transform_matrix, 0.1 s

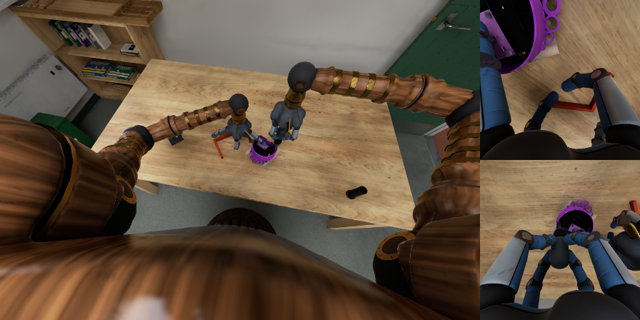R 544 -93 222, -1 -1 -100, 71 70 -1, 30, tips 0 -24 178, 24 0 178, 0 25 178, -26 -1 178. L 569 108 55, -1 0 -100, -100 0 1, 15, tips 0 18 163, 145 0 158, 0 -17 163, -146 0 157. Base. Camera 97 11 829, 42 8 -90, 18 -98 0
right matrix: -0.702 0.712 -0.009 0.544 0.713 0.702 -0.009 -0.093 0.000 -0.012 -1.000 0.222; gripper: 0.030; thumb: 0.000 -0.024 0.178; index: 0.024 0.000 0.178; middle: 0.000 0.025 0.178; ring: -0.026 -0.001 0.178
left matrix: 0.004 -1.000 -0.005 0.569 -1.000 -0.004 0.004 0.108 -0.004 0.005 -1.000 0.055; gripper: 0.015; thumb: 0.000 0.018 0.163; index: 0.145 0.000 0.158; middle: 0.000 -0.017 0.163; ring: -0.146 0.000 0.157
base: 0.000 0.000 0.000

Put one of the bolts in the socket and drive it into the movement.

right matrix: -0.702 0.712 -0.009 0.544 0.712 0.702 -0.009 -0.094 0.000 -0.013 -1.000 0.219; gripper: 0.015; thumb: -0.001 -0.004 0.165; index: -0.006 0.001 0.159; middle: -0.001 -0.003 0.161; ring: 0.004 -0.003 0.160
left matrix: 0.004 -1.000 -0.006 0.569 -1.000 -0.004 0.004 0.107 -0.004 0.006 -1.000 0.055; index: 0.146 0.000 0.158; ring: -0.146 0.000 0.158
